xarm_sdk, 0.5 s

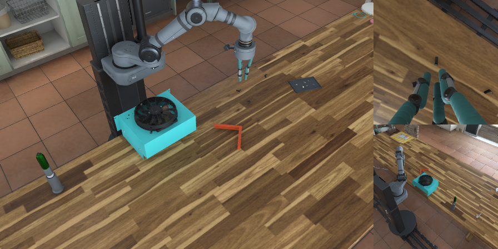R 475 425 102, 0 0 -100, -96 29 0, 20. Base. Camera 1433 -597 1205, -57 39 -72, 60 80 -4
arm.set_servo_cartesian([475.4, 424.5, 101.7, -179.9, 0.1, -106.8])
arm.set_gripper_position(133)
base.move(0.0, 0.0, 0.0)

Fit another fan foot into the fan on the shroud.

arm.set_servo_cartesian([475.0, 421.2, 82.9, -180.0, 0.1, -134.3])
arm.set_gripper_position(130)
